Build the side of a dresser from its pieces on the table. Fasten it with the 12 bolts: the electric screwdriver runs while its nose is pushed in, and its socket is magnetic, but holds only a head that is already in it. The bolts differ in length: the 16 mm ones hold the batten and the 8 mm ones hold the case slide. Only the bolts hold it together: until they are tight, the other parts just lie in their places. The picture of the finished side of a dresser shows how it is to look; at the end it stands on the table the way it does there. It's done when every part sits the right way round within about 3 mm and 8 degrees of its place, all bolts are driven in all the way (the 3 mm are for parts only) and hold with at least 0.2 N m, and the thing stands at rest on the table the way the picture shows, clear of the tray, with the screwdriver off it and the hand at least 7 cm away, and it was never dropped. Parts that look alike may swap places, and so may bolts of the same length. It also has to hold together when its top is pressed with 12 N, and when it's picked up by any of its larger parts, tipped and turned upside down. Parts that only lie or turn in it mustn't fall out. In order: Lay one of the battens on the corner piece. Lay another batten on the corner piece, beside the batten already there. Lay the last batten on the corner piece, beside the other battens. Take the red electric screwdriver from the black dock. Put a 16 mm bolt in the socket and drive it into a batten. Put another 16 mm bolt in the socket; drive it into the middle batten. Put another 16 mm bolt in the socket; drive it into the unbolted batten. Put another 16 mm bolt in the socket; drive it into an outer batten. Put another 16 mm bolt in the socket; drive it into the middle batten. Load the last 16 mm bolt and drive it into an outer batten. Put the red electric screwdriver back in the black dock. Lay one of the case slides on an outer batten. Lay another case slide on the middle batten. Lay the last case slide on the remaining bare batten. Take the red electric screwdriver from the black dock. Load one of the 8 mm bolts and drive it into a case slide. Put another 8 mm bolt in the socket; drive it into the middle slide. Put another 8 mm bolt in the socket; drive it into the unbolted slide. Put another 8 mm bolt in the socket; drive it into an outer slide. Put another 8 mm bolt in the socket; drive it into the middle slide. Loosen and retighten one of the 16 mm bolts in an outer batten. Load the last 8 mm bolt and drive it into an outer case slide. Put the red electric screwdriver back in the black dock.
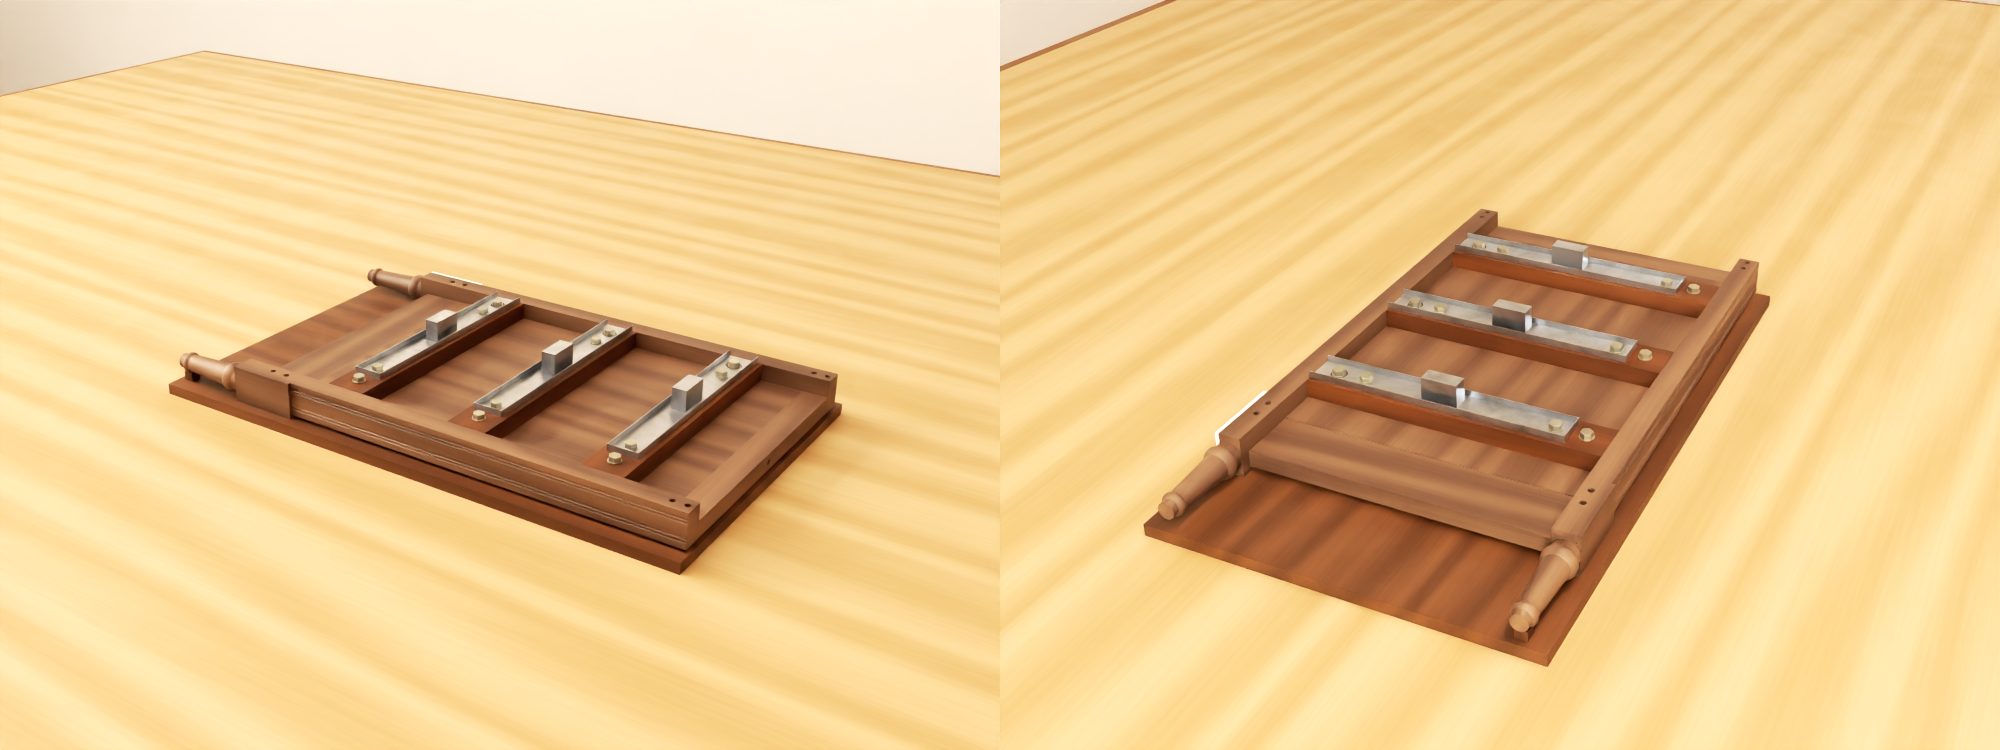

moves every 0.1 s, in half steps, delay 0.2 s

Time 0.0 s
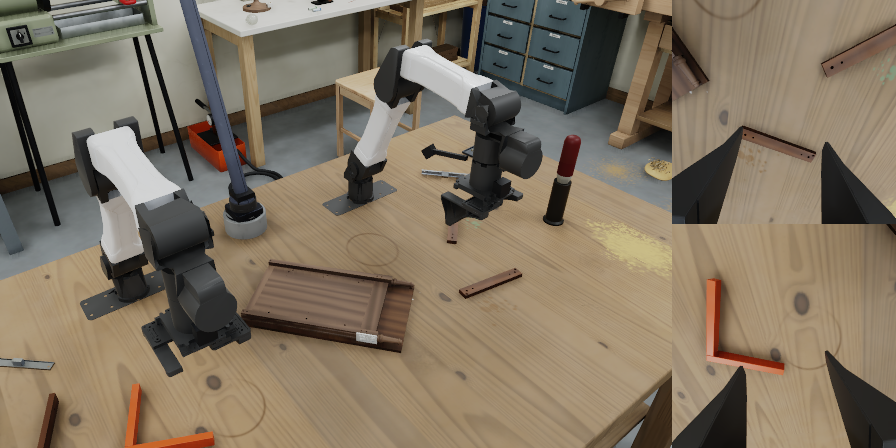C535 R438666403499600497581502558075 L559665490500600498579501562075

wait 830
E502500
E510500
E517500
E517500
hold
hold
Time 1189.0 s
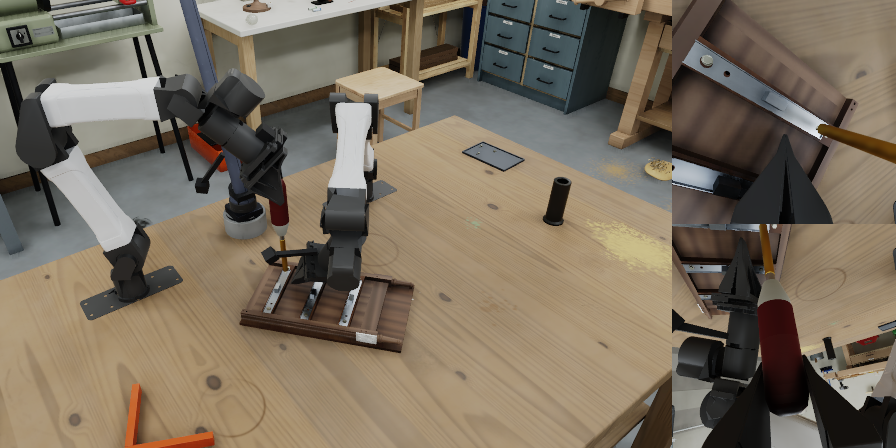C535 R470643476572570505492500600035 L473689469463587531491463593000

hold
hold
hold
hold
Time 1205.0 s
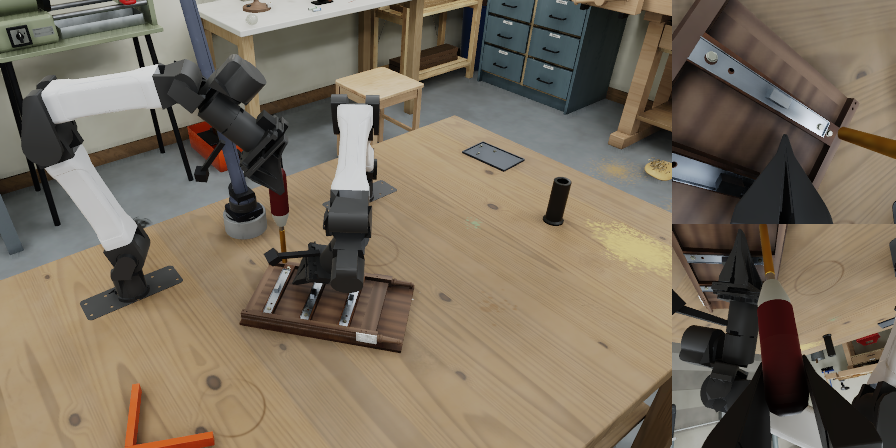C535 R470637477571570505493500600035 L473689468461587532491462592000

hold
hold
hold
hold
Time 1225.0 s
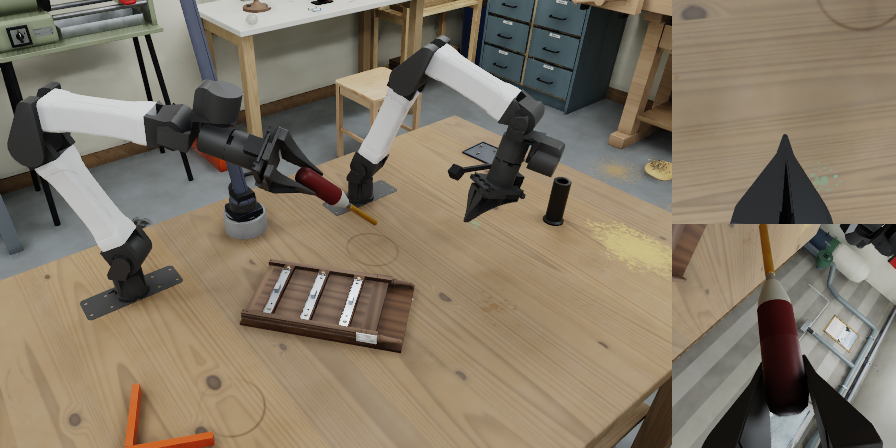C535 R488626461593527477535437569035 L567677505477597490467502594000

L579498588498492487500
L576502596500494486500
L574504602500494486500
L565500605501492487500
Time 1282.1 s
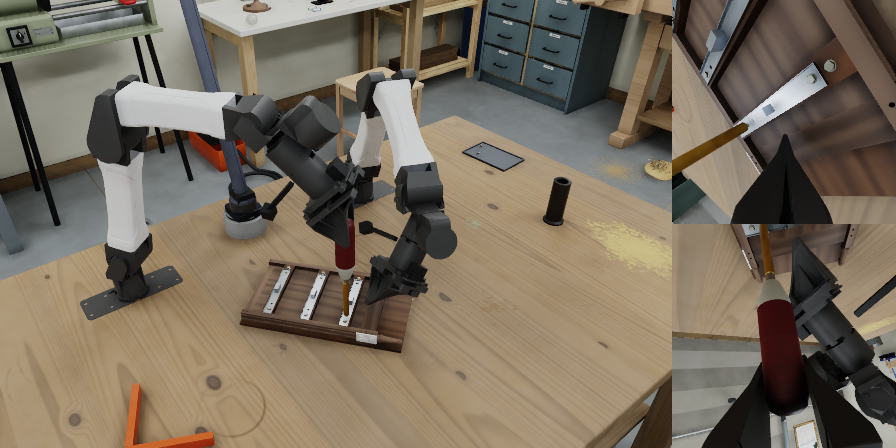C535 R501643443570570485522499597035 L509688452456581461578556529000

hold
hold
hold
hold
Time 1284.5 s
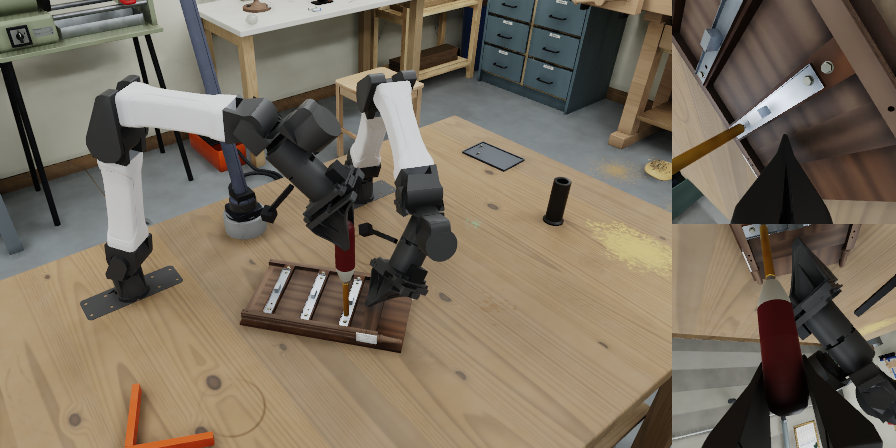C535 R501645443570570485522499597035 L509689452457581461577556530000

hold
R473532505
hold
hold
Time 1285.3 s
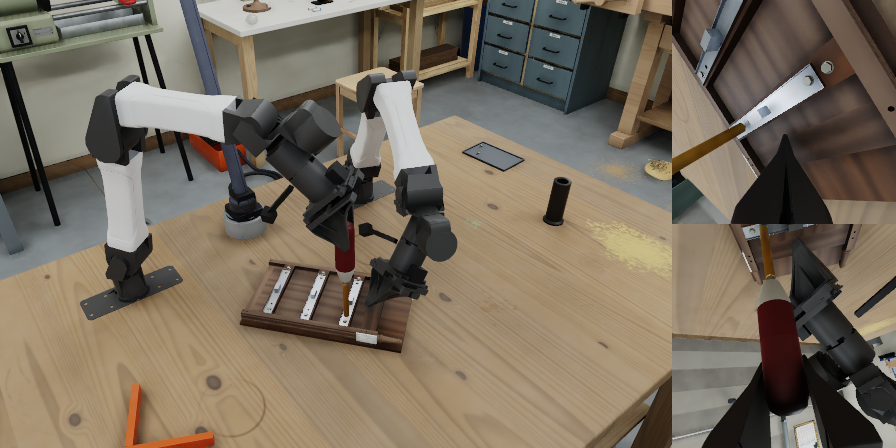C535 R501645443570570485522499597035 L509689452457581461577556530000

R475534503
R475534503
hold
R473534502
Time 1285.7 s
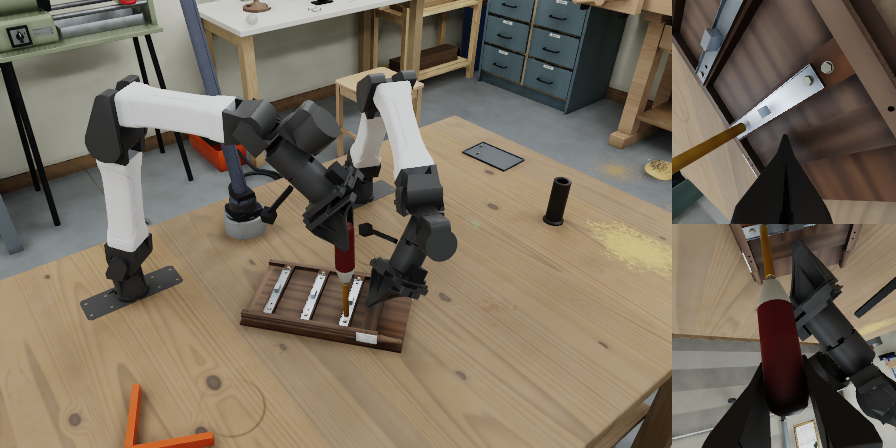C535 R501645443570570485522499597035 L509689452457581461577556530000

hold
R475534503
hold
hold
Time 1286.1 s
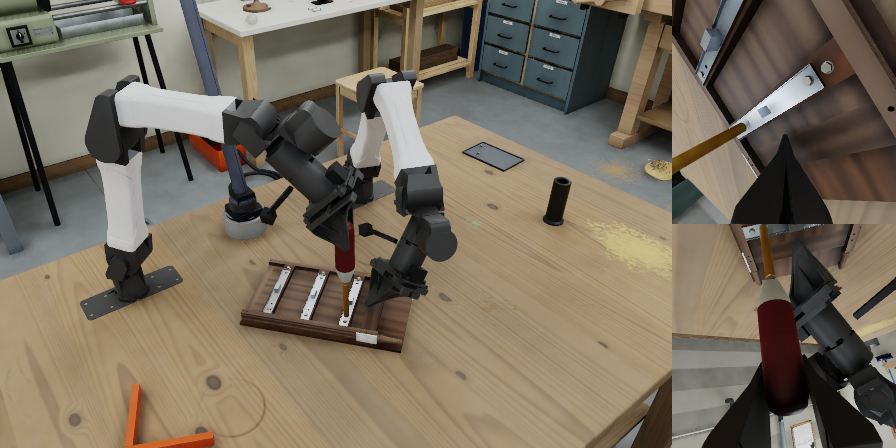C535 R501645444570570486521499598035 L509689452457581461577556530000

hold
hold
hold
hold
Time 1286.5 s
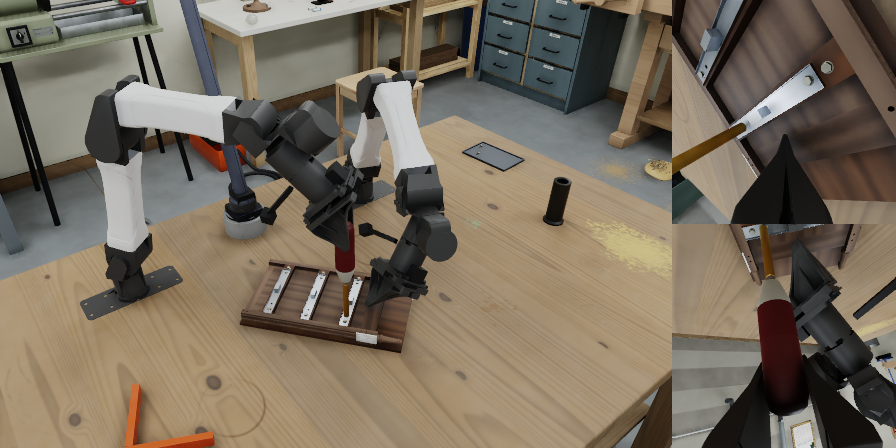C535 R501645444570570486521499598035 L509689452457581461577556530000

hold
hold
hold
hold
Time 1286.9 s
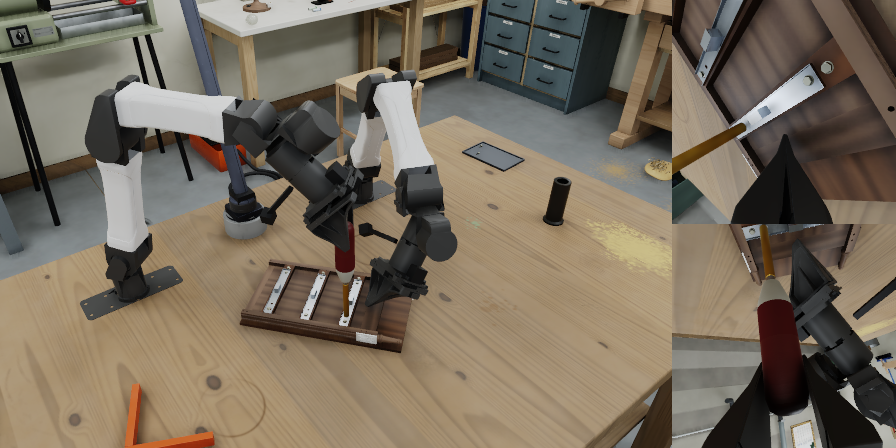C535 R501645444570570486521499598035 L509689452457581461577556530000

hold
hold
R477528500
R484518499502504513500
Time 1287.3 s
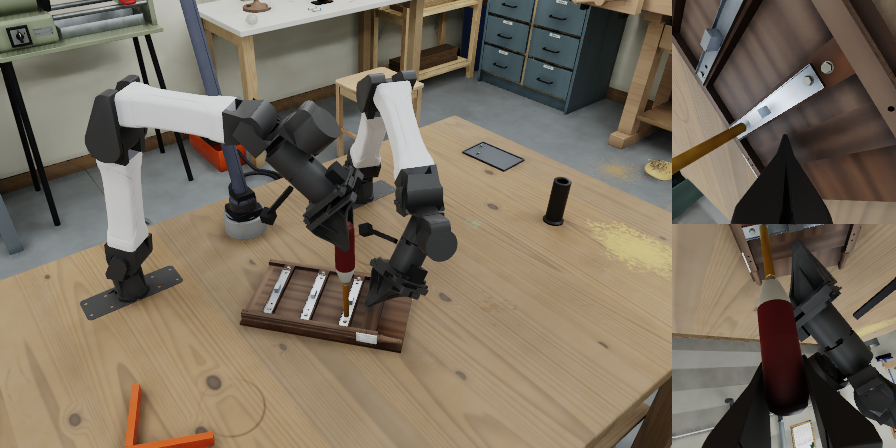C535 R501645444570570486521499598035 L509689452457581461577556530000

R493504499500504506500
R501492496499504499500
R508482494496502496500
R514476494496502493500
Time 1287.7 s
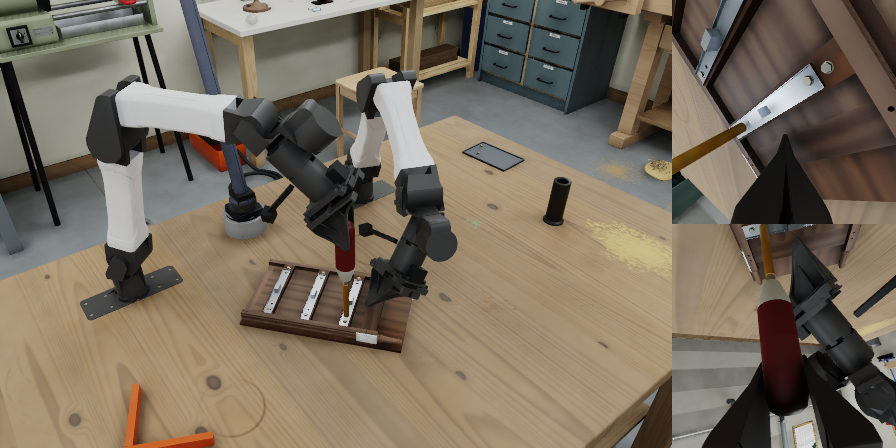C535 R501645443570570485522499598035 L509689452457581461577556530000

R515464493496502490500
R514450494
R513446496
R511450497
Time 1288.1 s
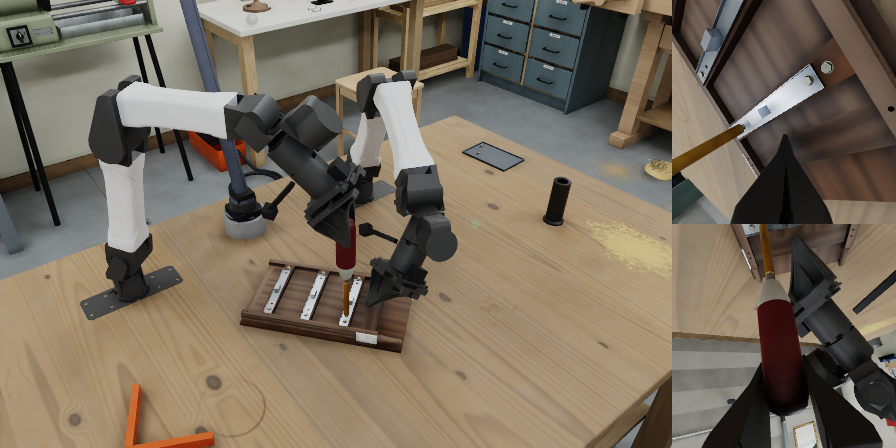C535 R501642443569570485522499598035 L509689452456581461577556530000

R513460498
hold
hold
hold
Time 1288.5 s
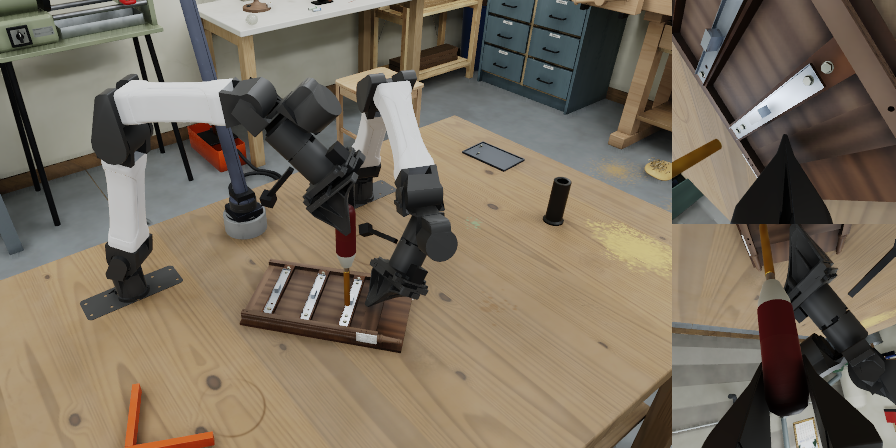C535 R501636443570570484523500597035 L509689452456581461577556530000

hold
hold
hold
hold
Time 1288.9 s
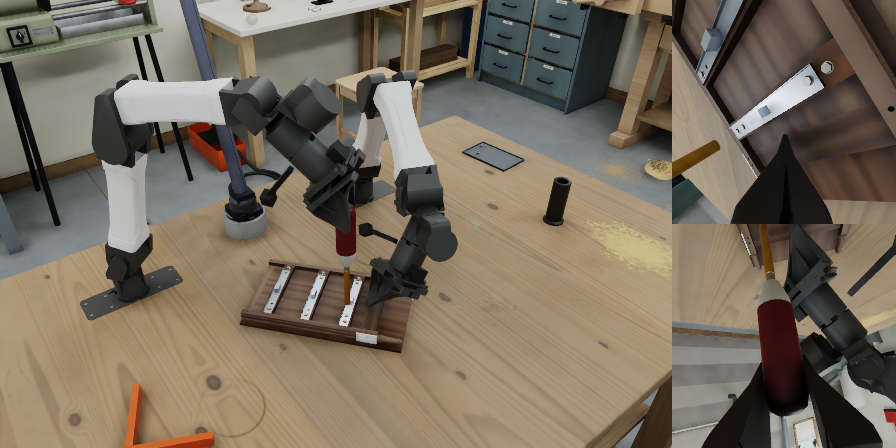C535 R501636443570570484523500597035 L509689452456581461577556530000

hold
hold
hold
hold
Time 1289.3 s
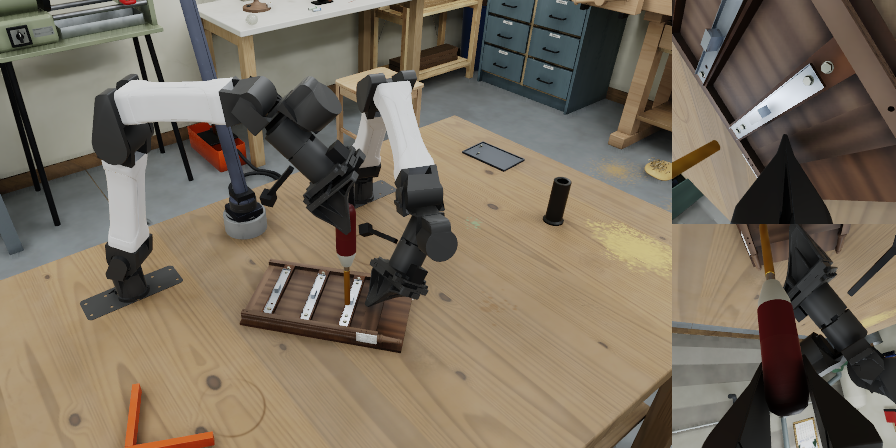C535 R501636443570570484523500597035 L509689452456581461577556530000

hold
hold
hold
hold
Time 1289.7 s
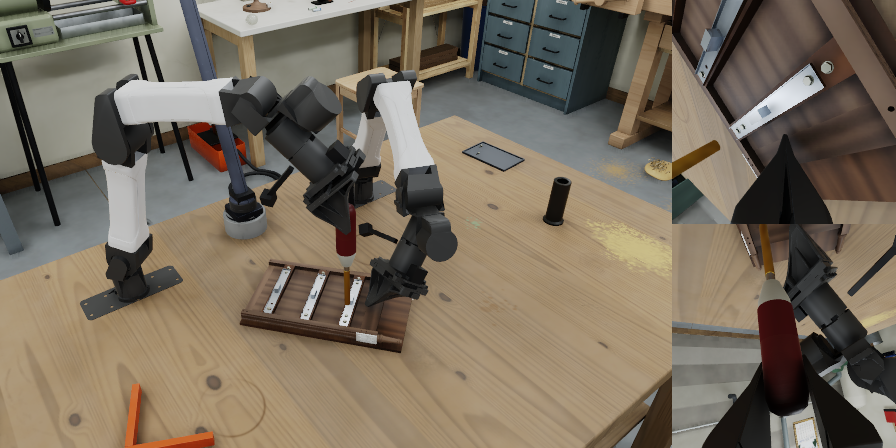C535 R501636443570570484523500597035 L509689452456581461577556530000

hold
hold
hold
hold
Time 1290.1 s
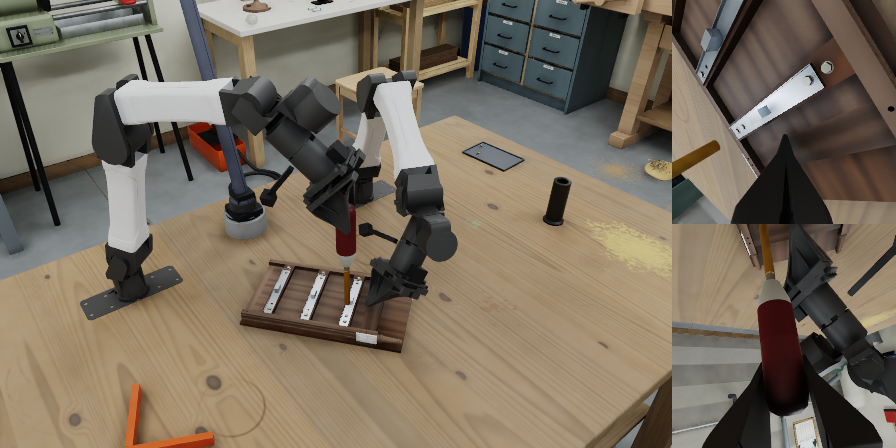C535 R501636443570570484523500597035 L509689452456581461577556530000

hold
hold
hold
hold
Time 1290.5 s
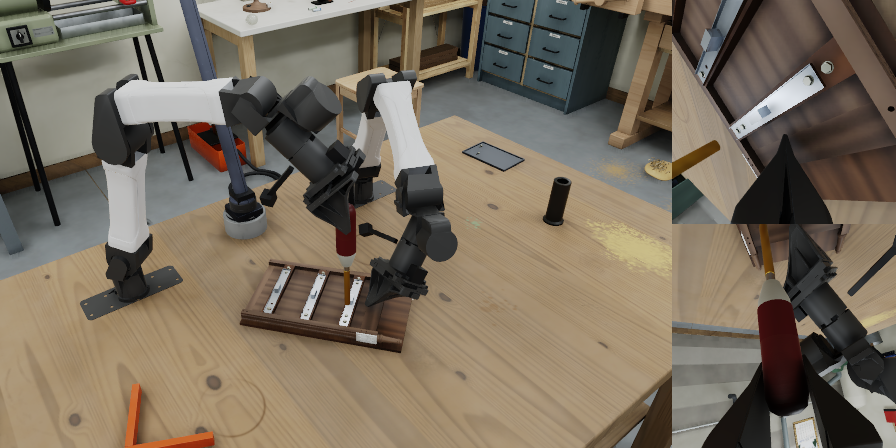C535 R501636443570570484523500597035 L509689452456581461577556530000

hold
hold
hold
hold
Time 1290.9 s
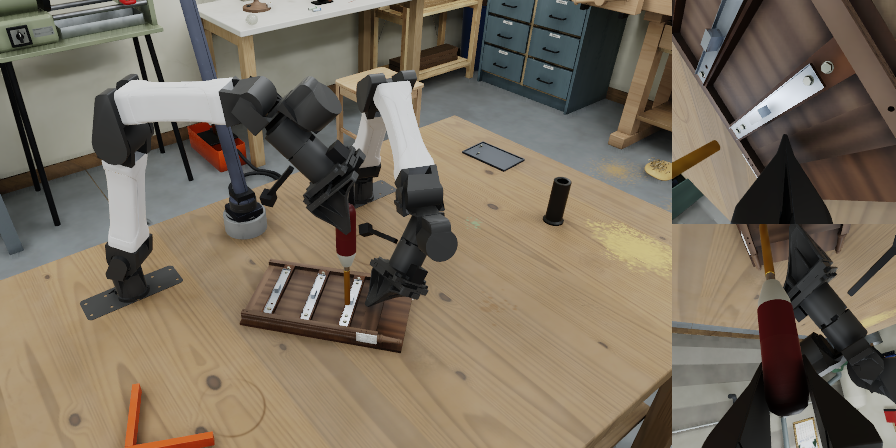C535 R501636443570570484523500597035 L509689452456581461577556530000

hold
hold
hold
hold
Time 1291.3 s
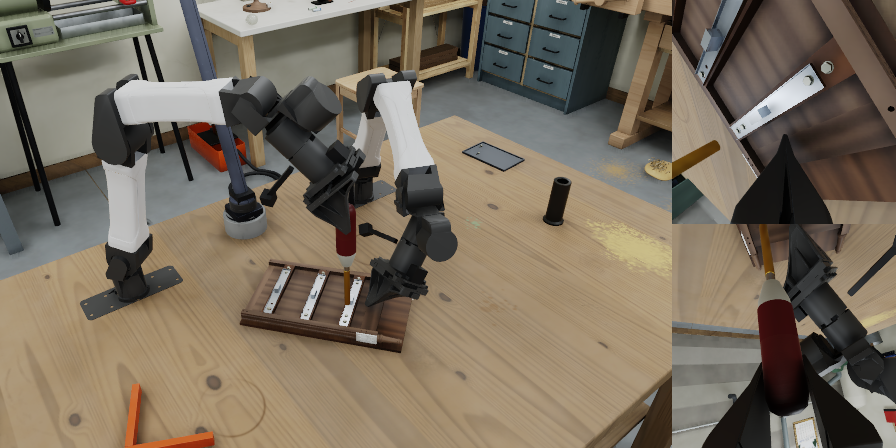C535 R501636443570570484523500597035 L509689452456581461577556530000

hold
hold
hold
hold
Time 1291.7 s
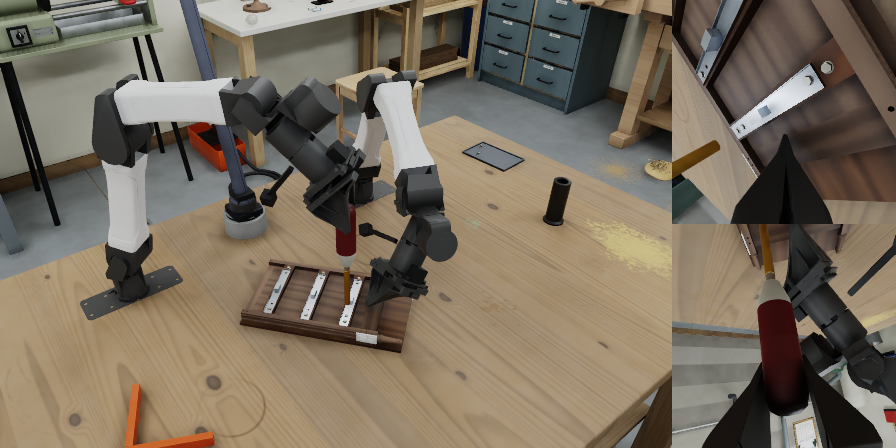C535 R501636443570570484523500597035 L509689452456581461577556530000

hold
hold
hold
hold
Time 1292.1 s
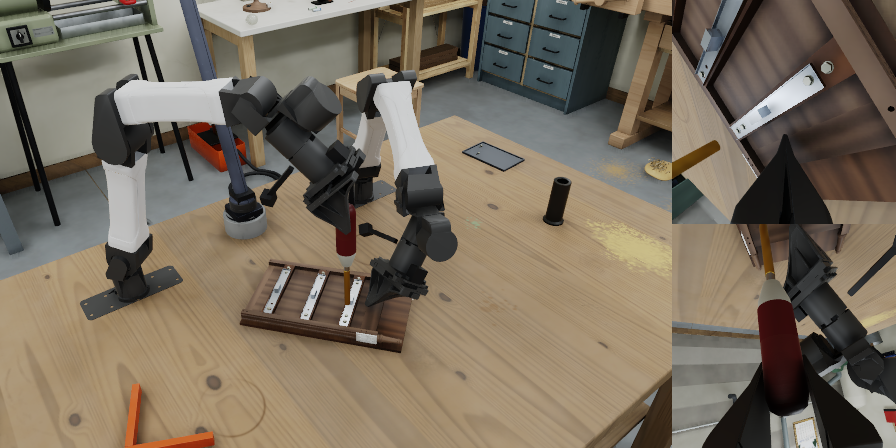C535 R501636443570570484523500597035 L509689452456581461577556530000

hold
hold
hold
hold
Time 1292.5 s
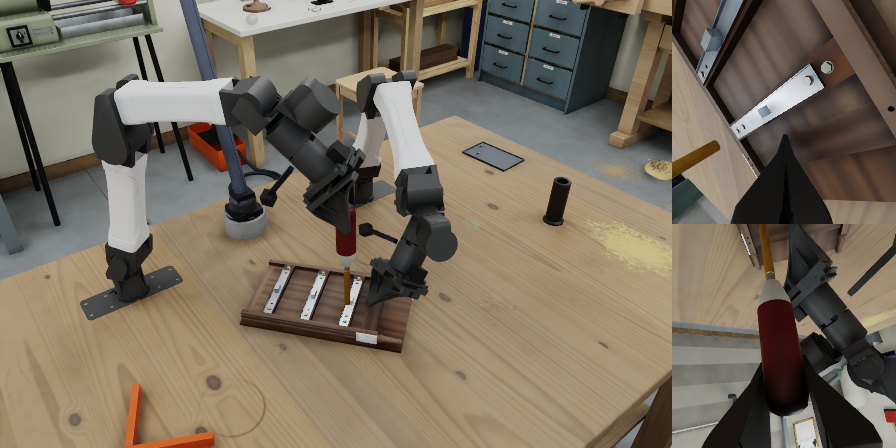C535 R501636443570570484523500597035 L509689452456581461577556530000

hold
hold
hold
hold
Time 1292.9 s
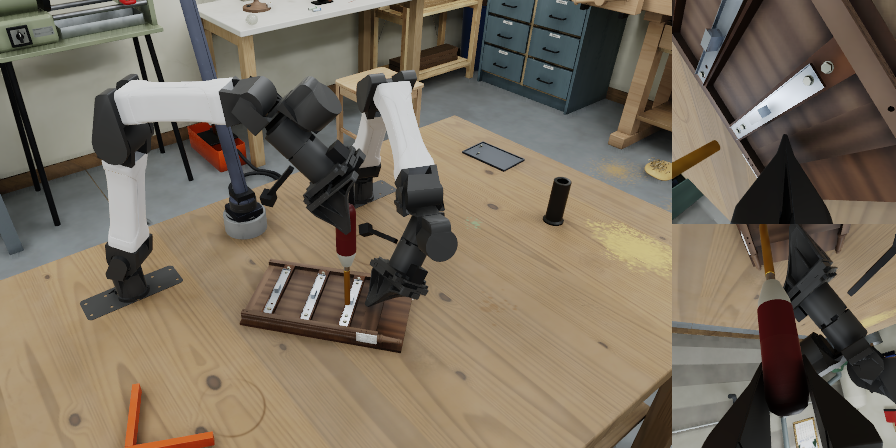C535 R501636443570570484523500597035 L509689452456581461577556530000

hold
hold
hold
hold
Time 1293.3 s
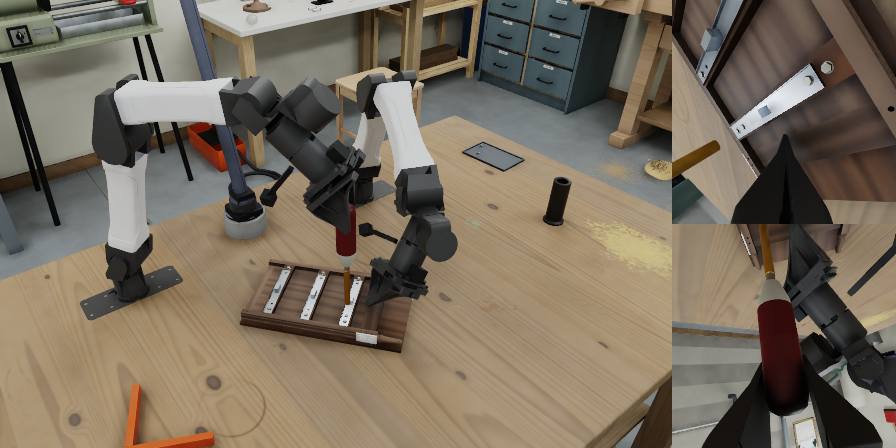C535 R501636443570570484522500597035 L509689452456581461577556530000

hold
hold
hold
hold
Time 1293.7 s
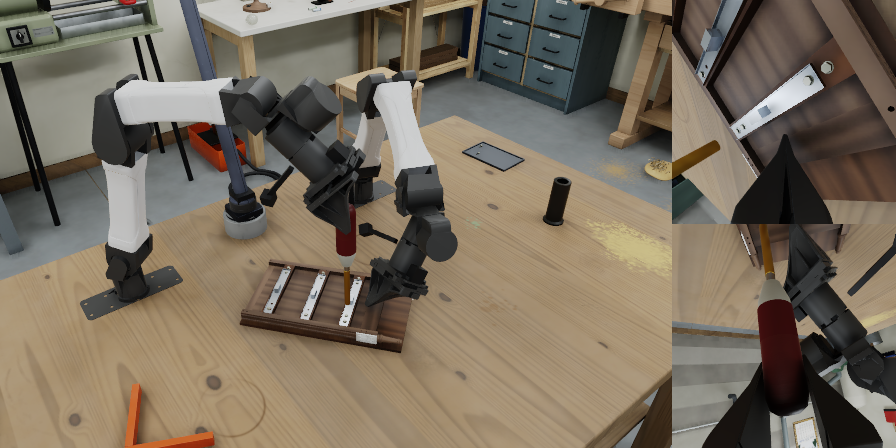C535 R501636443570570484522500597035 L509689452456581461577556530000

hold
hold
hold
hold
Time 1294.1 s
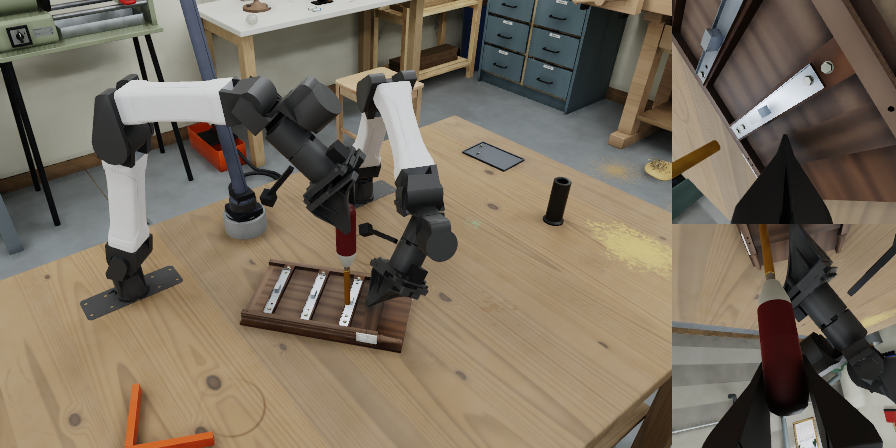C535 R501636443570570484522500597035 L509689452456581461577556530000

hold
hold
hold
hold
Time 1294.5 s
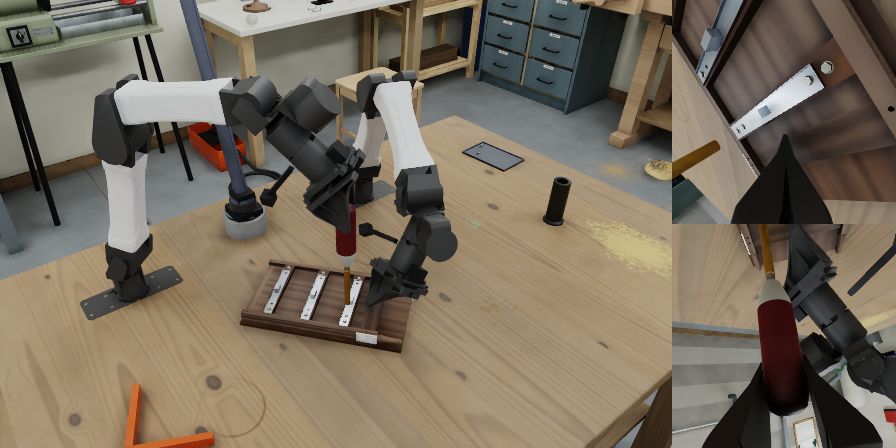C535 R501636443570570484522500597035 L509689452456581461577556530000

hold
hold
hold
hold
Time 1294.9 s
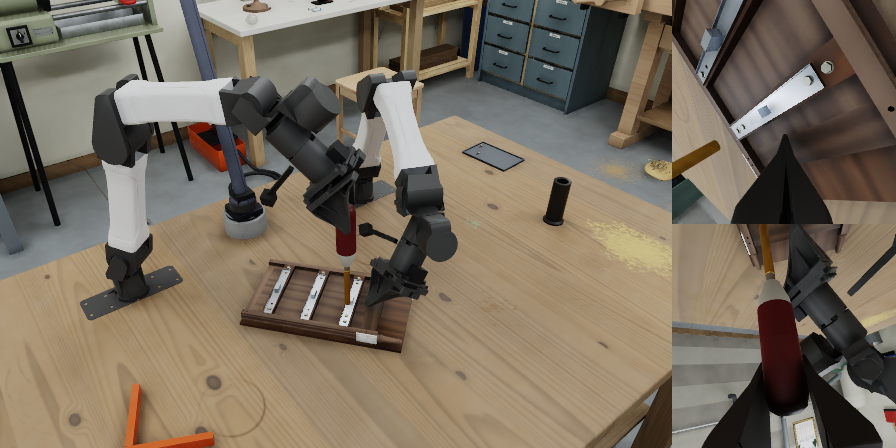C535 R501636443570570484522500597035 L509689452456581461577556530000

hold
hold
hold
hold
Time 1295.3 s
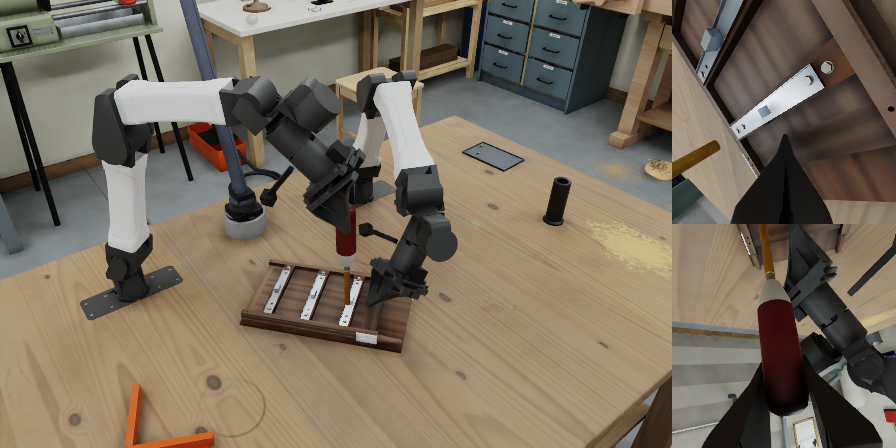C535 R501636443570570484522500597035 L509689452456581461577556530000

hold
hold
hold
hold
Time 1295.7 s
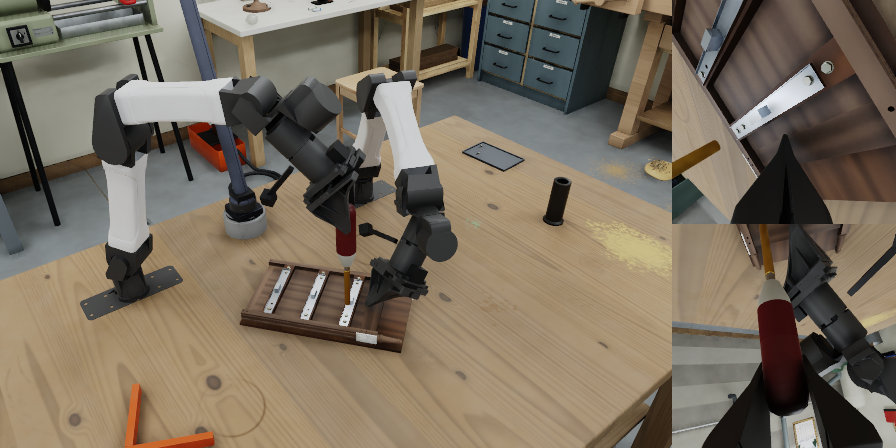C535 R501636443570570484522500597035 L509689452456581461577556530000

hold
hold
hold
hold
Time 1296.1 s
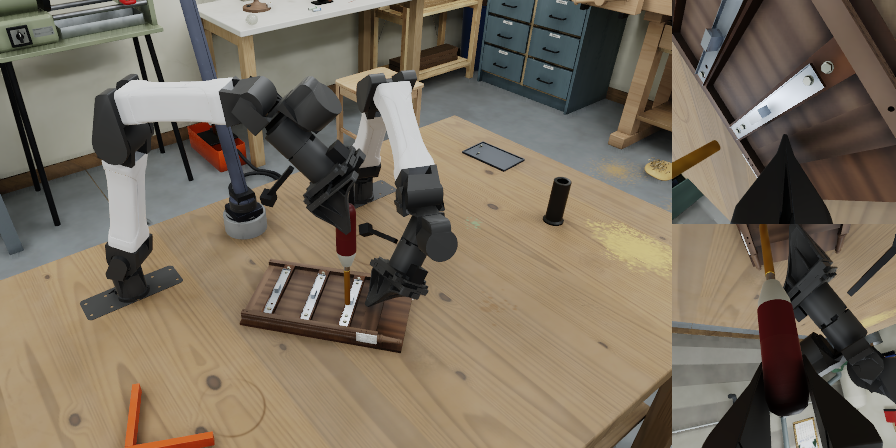C535 R501636443570570484522500597035 L509689452456581461577556530000

hold
hold
hold
hold
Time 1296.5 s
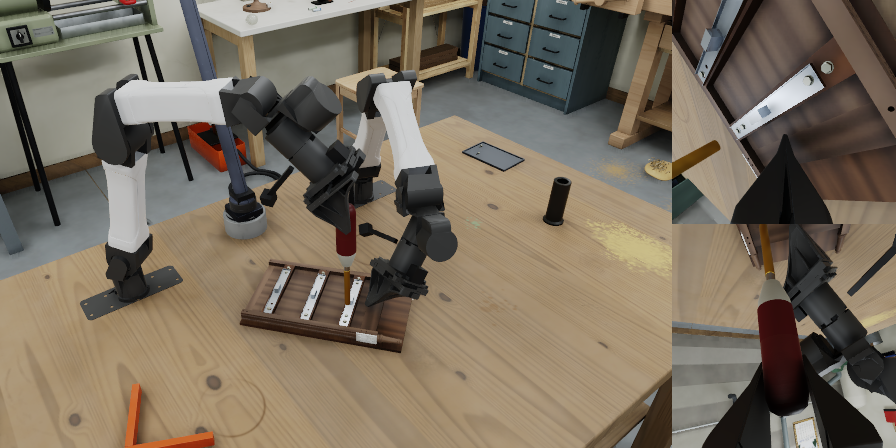C535 R501636443570570484522500597035 L509689452456581461577556530000

hold
hold
hold
hold
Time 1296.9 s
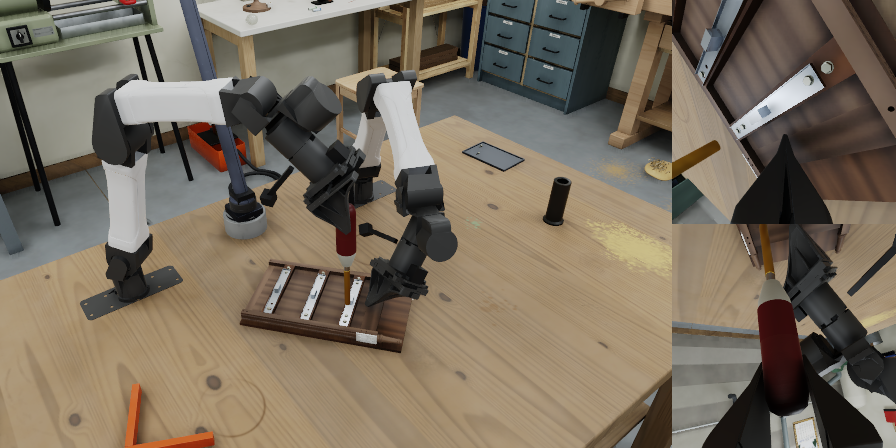C535 R501636443570570484522500597035 L509689452456581461577556530000

hold
hold
hold
hold
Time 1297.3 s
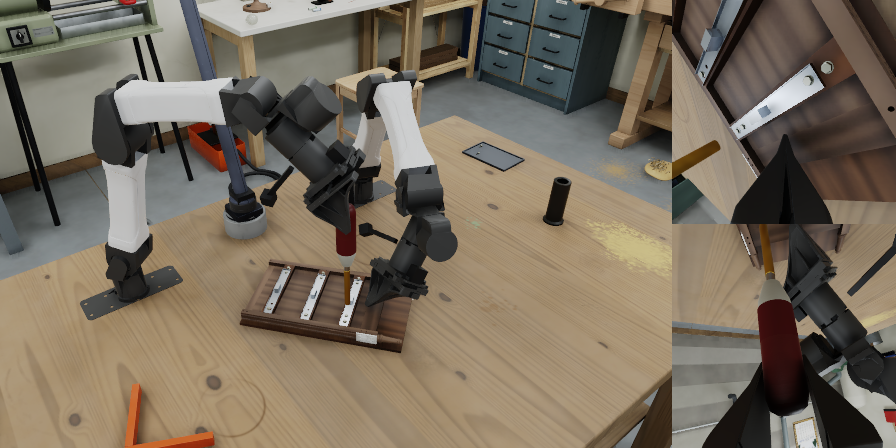C535 R501636443570570484522500597035 L509689452456581461577556530000

hold
hold
hold
hold
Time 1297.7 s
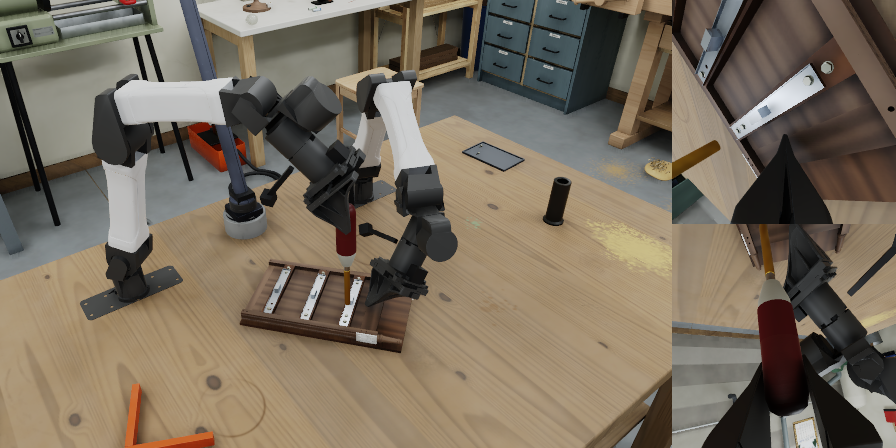C535 R501636444570570484522500597035 L509689452456581461577556530000

hold
hold
hold
hold
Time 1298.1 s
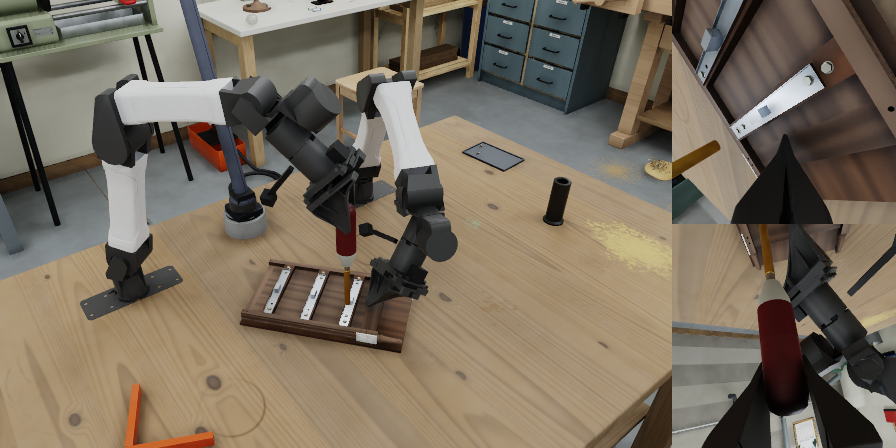C535 R501636444570570484522500597035 L509689452456581461577556530000

hold
hold
hold
hold
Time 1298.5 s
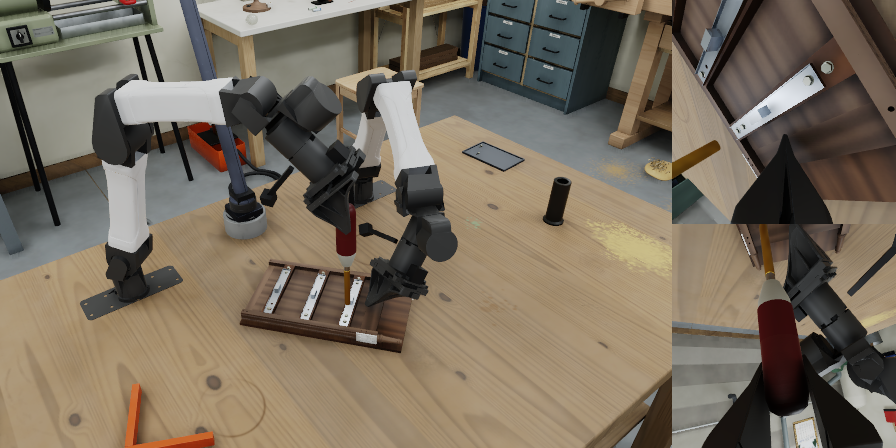C535 R501636444570570484522500597035 L509689452456581461577556530000

hold
hold
hold
hold
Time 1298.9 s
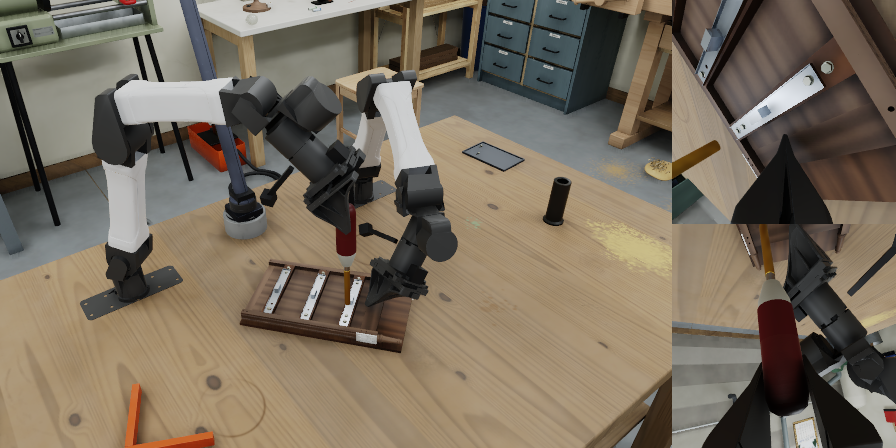C535 R501636444570570484522500597035 L509689452456581461577556530000

hold
hold
hold
hold
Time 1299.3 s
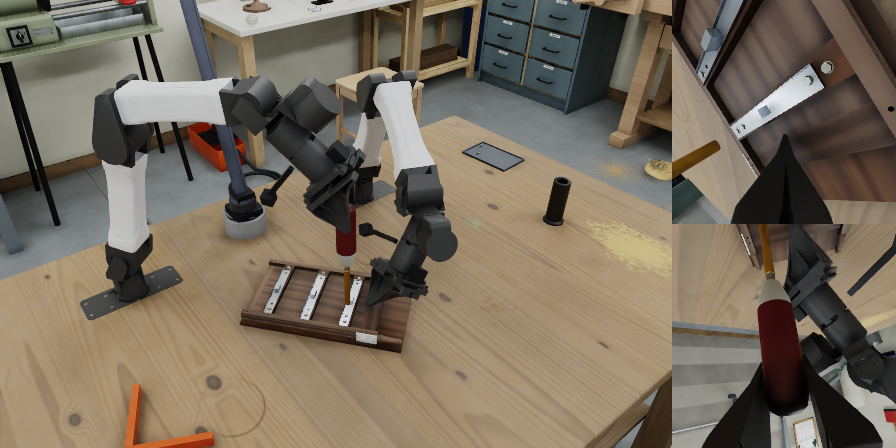C535 R501636444570570484522500597035 L509689452456581461577556530000

hold
hold
hold
hold
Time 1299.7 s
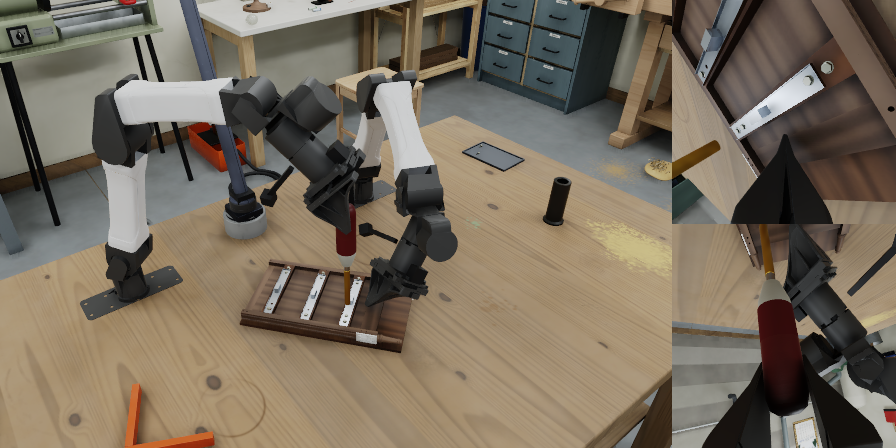C535 R501636444570570484522500597035 L509689452456581461577556530000

hold
hold
hold
hold
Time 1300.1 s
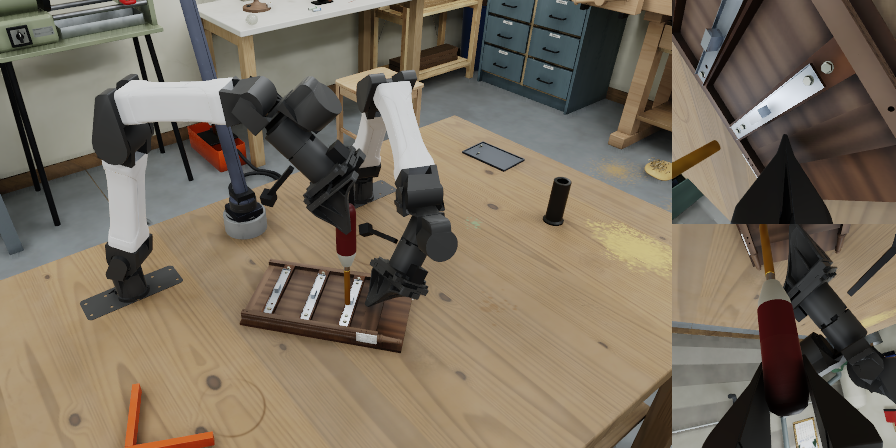C535 R501636444570570484522500597035 L509689452456581461577556530000

hold
hold
hold
hold
